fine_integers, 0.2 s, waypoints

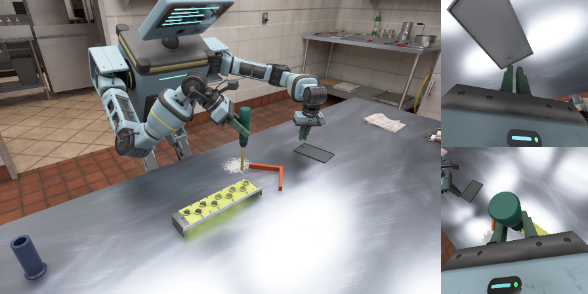R 625 -15 239, 47 56 -69, 77 -64 0, 29. L 554 397 58, -15 6 -99, -56 -82 3, 8. Base. Camera 1175 -518 601, -70 52 -49, 60 80 0
62525,-1481,23877,-23657,-11090,-10228,2946,55444,39740,5835,-29731,9242,2527,800,0,0,0

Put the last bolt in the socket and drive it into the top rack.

62511,-1506,23918,-23653,-11087,-10237,0,54955,41113,4125,-29364,8795,3079,900,8,-17,0
